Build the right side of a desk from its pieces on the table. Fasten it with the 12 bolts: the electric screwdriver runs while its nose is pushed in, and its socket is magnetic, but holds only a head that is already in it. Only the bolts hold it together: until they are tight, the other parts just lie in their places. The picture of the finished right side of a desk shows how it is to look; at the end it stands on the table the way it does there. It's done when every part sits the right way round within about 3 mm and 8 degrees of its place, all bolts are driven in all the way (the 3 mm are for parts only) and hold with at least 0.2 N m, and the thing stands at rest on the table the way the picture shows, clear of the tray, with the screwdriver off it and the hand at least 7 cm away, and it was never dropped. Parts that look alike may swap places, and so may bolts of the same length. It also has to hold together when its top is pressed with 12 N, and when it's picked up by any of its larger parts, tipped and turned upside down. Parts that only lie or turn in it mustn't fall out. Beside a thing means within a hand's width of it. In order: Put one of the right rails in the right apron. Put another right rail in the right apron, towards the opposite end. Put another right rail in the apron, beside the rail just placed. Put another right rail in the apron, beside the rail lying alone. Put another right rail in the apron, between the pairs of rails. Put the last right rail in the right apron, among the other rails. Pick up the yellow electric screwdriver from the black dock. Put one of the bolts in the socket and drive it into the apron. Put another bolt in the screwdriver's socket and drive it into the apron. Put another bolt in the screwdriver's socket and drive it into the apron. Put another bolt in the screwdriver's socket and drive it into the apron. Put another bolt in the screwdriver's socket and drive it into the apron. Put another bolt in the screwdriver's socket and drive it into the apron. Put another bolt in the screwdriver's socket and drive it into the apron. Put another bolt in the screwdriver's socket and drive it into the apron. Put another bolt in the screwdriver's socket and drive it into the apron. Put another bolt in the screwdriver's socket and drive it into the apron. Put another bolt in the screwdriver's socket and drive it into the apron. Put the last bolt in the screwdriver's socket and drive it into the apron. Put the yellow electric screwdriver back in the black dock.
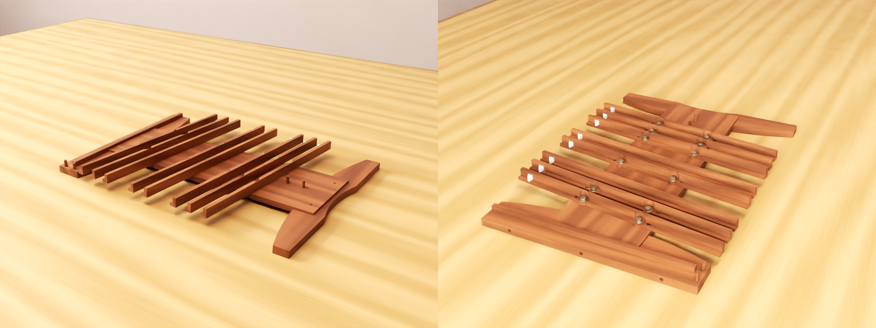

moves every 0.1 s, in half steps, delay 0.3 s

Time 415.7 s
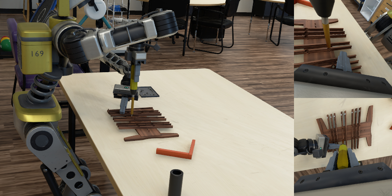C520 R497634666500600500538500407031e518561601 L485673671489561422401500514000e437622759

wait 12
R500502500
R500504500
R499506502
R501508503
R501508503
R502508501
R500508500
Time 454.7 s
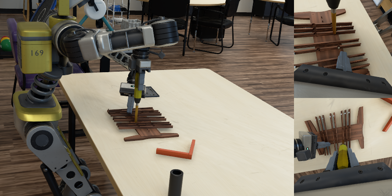C520 R502638653500600500537500407031e519566586 L493674672491577437401500514000e446618756

hold
R500508500
hold
hold
hold
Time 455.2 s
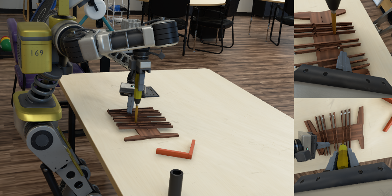C520 R502639654500600499537500407031e519567587 L493674672491577437401500514000e446618756

hold
hold
R500510500
hold
hold
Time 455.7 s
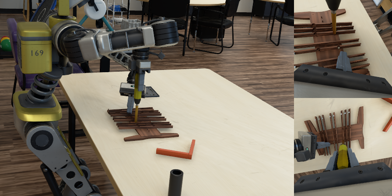C520 R502639653500600500537500407031e519567587 L493674672491577437401500514000e446618756

R503508499
hold
hold
R502510501
hold
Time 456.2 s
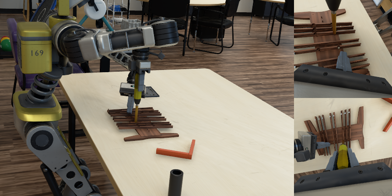C520 R502639653500600500537500407031e519567587 L493674672491577437401500514000e446618756

hold
hold
hold
hold
hold
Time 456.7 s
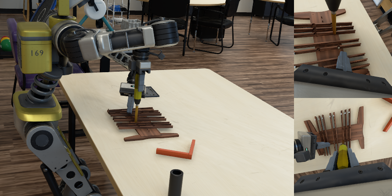C520 R502639654500600499537499407031e519567587 L493674672491577437401500514000e446618756

R500508500
hold
hold
R501510498
hold
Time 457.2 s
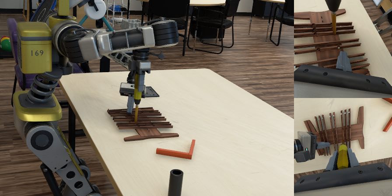C520 R502639654500600499537499407031e519567587 L493674672491577437401500514000e446618756

hold
hold
hold
R502510501
hold
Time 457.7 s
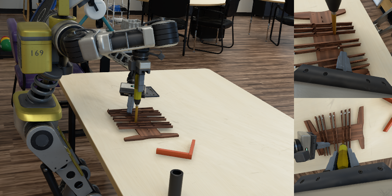C520 R502640653500600500537500407031e519567587 L493674672491577437401500514000e446618756

hold
hold
hold
hold
hold
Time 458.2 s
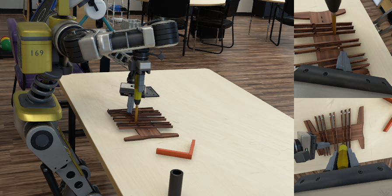C520 R502640654500600499537499407031e519567587 L493674672491577437401500514000e446618756

hold
hold
hold
hold
hold
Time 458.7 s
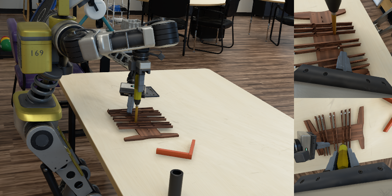C520 R502640653500600499537499407031e519567587 L493674672491577437401500514000e446618756

hold
hold
hold
hold
hold
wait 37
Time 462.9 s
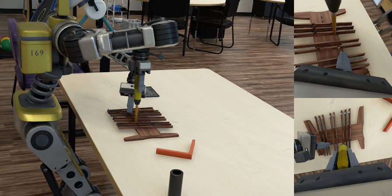C520 R502640653500600499537499407031e519567587 L493674672491577437401500514000e446618756

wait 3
R502506501
R502500501
R503492499e496490498
R503482499
R503468499
R501458498
R500464500 L499500502
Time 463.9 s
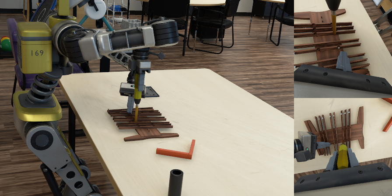C520 R502639653500600499537500407031e519566587 L493674672491577437401500514000e446618756

R500472500 L498494504501498503500
R499484502 L501482507502494505500
R499492502 L506472516506486511514
L513474532510472522509
L517484546515456530500
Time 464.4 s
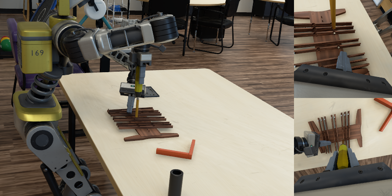C520 R502631653500600500537500407031e518562585 L492673673491577437401499514000e446618756

R500500500 L520494561520444539500
L523502569521436542500
L525504569521430542500e500468515
L523502569521428542500
L521502568522428540500
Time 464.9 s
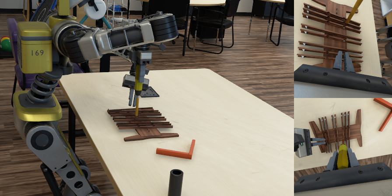C520 R502630653500600500537500407031e518562585 L496668683492582443405477481008e446611759

L521504568524428536500
L523506569523426534500
L525504568521424533500
L524502567520424530500
L523502569521424527500
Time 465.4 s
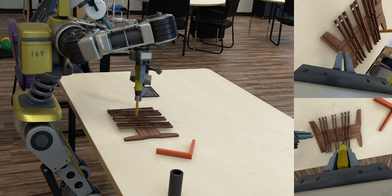C520 R502630653500600500537500407031e517562585 L502669701493589455451458423008e445604762

L522504570522422525500
L524504571521420522500
L525504569519420521500
L523502569518420519500
L523502569518420514500
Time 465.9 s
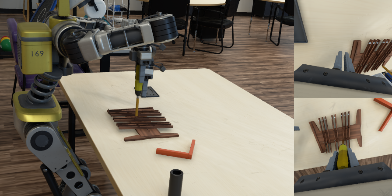C520 R502630653500600500537500407031e517562585 L508670720495595469525471408008e446600763

L522502570519418512500
L523502569519418511500e511484494
L524500567518418508500
L524502565517420505500
L521506561515424504500
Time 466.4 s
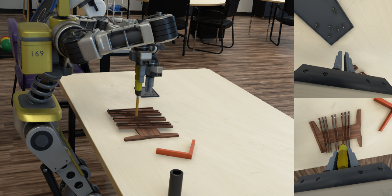C520 R502630653500600500537500407031e517562585 L515670739498599483586493449008e448597762

L520508550513438501500
L517510538509454499500
L510510522507474499500
L504508511504488500500
L500506504
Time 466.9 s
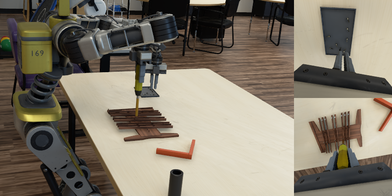C520 R502630653500600500537500407031e518562585 L521671756500600497599501517008e452596760

hold
hold
hold
hold
hold
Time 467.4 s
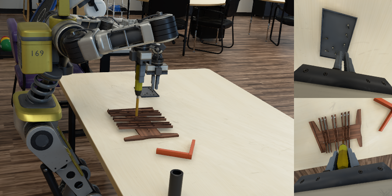C520 R502630653500600500537500407031e518562585 L522673759500600500596500529008e453597758

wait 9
L497504503498500499500
L495510507
L495516511496500498500
L496520514496500498500
L496524514496500498500
L496522509
L498516504
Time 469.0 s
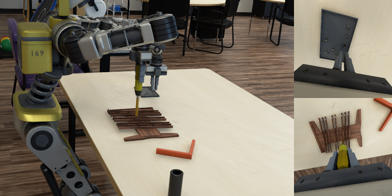C520 R502630653500600500537500407031e518562585 L521675760501600499596500529008e452598759

L500508500
L498504499
L498504499500500500492
hold
L500504500
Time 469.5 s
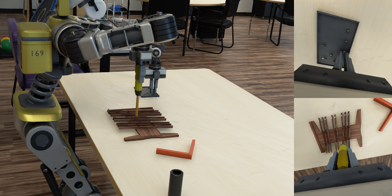C520 R502630653500600500537500407031e518562585 L521680762501600497596500529008e452601758

hold
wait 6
R501498503
R504500511504500502500 L498498499
R509502524511500505500 L497492497
R517504546525500508500 L495482491498506499500
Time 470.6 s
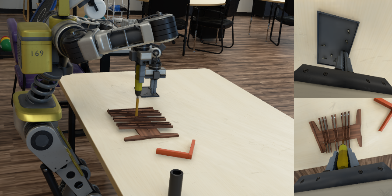C520 R502630653500600500537500407031e518562585 L520680762501600497596500529002e452601758

R524506571538500514500 L493474486496514498500
R531508590547500518500 L490472478494530498500
R534510599552500520500e511556496 L486476472492546494500
R532506597552500520500 L484484467490562489500
R530502587547500518500 L482492466488574486500
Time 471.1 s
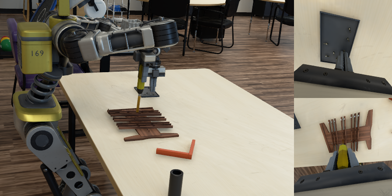C520 R505631663493598517536518409031e519567584 L519677760502600496597499524001e450599760

R524502565536500513500 L483496464489580484500
R516502544525500508500 L483496462488582482500
R508498523514500504500 L483496462490582478500e475500513
L481496463491580476500
L481494463492580473500
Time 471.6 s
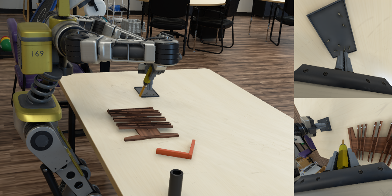C520 R513634687478581555529559425031e521583585 L515673751506599485594489466001e443598765

L481494463493580471500
L483496462494578469500
L483496462495578467500
L483496462496576463500
L483494464497576462500
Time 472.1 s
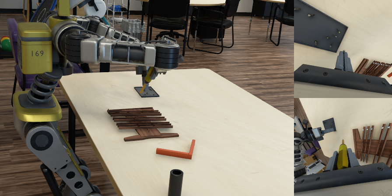C520 R514634690476577559528564428031e522585585 L510671741512595470541468414001e435599769

L485494465498574460500
L484494467498574458500
L483494464499572456500
L483496464500570454500
R498498499502500501500 L483496469501564457500
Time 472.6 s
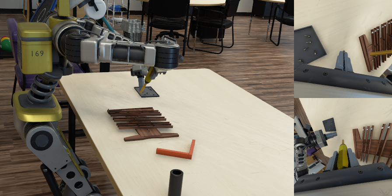C520 R514634690476577559528564428031e522585585 L506670731517589457464465413001e428602770

L485494474501554461500e483502504
L492496479502538470500
L495498487502524481500
L496500494499512491500
hold
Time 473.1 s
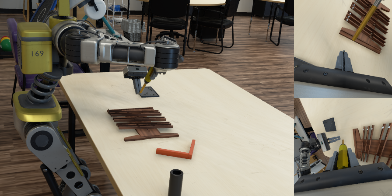C520 R514634690476577560528564429031e522585585 L501669723521581446412491452001e423605771

hold
hold
hold
hold
hold
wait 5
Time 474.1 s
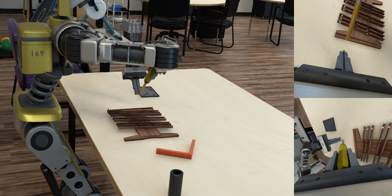C520 R514634690476577560528564429031e522585585 L501668721522580444407500463001e422605771

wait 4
L502500496
L503498493
L504498486
L504496480
L505494478
L506492481
L506492485
L506490487
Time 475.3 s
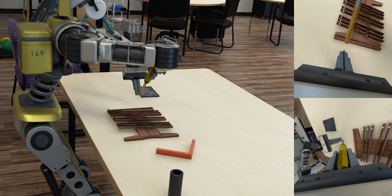C520 R514634690476577560528564429031e522585585 L501668719522580444407500463001e423606771

L504488491
L503488493
L503490493
L505488489
L505488489
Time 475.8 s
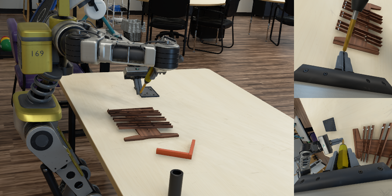C520 R514634690476577560528564429031e522585585 L503666714522580444407500463001e425605771

R498504504 L505488489
L504488491
hold
L502492494
L502496496
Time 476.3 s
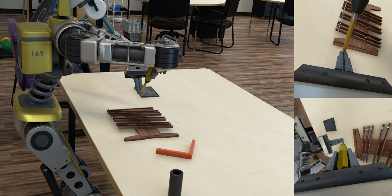C520 R514633689476576560528564429031e521585585 L503664713522580445407499462001e426605771

L501500498
L500502500
L500502500
L497502501
hold
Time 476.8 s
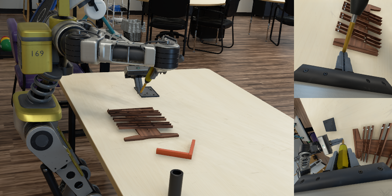C520 R514633689476577560528564429031e522585585 L503664713522580445407500462001e426605770

hold
hold
hold
hold
hold
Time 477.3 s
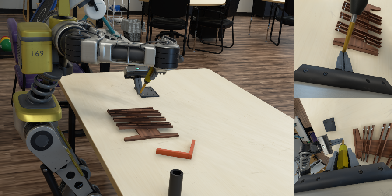C520 R514634690476576560528564429031e522585585 L503665714522580444407500462001e425605771

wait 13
L500500500
hold
hold
hold
hold
hold
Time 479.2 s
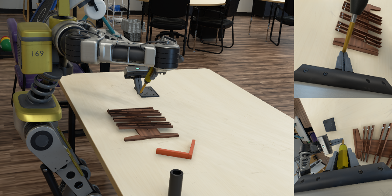C520 R514634690476577560528564429031e522585585 L503665714522580444407500463001e425605771

R500498500
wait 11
L500500500500500500514
L500500500500500500508
hold
hold
hold
hold
hold
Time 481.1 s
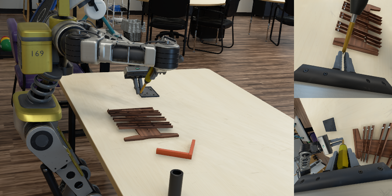C520 R514634690476577560528564429031e522585585 L503665714522580444407500463008e425605771

L499500502
R502496496 L498500506
R500492489498500499500 L494498508
R499490482496500498500 L493498510502498501500
R495490467487500494500 L493498497502492501500
R488490447476500490500 L494500473500484500500
R480492424465500485500 L496502444500476500500
R473494406455500483500 L498502419500470500500
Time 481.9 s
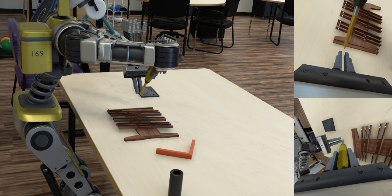C520 R514632687477578558529562427031e521584584 L502665715523580445408500461008e424605771

R470496398451500481500 L502502405499468497500
R468494397450500481500e486442496 L502502403497466497500
R470496409455500483500 L503506406496466498500
R476500424464500487500 L504508410496468498492
R485508448475500492500 L503510423495472496500
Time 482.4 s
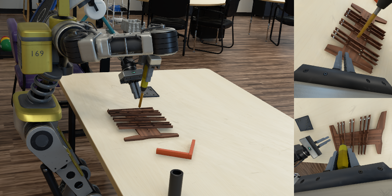C520 R508631664491597524536526410031e519572579 L502666696537580452420500440008e427607770

R494510473486500496500 L501514442497478497500
R496508489 L500514465499486497500
L501512483498494499500
L500508496
L500504500
